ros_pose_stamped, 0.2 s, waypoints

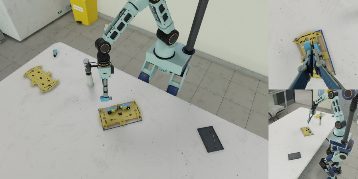R 543 -119 916, 25 16 -95, -67 -68 -29, 2. Base. Camera 1087 371 1830, -55 -31 -77, -52 85 3
pose: {position: {x: 0.5430, y: -0.1185, z: 0.9159}, orientation: {x: -0.912, y: 0.380, z: -0.087, w: 0.124}}
gripper: {position: 0.0018}
base: {forward: 0.0000, left: 0.0000, turn_left: 0.000}

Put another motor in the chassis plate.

pose: {position: {x: 0.5558, y: -0.0831, z: 0.8889}, orientation: {x: -0.914, y: 0.366, z: -0.105, w: 0.140}}
gripper: {position: 0.0003}
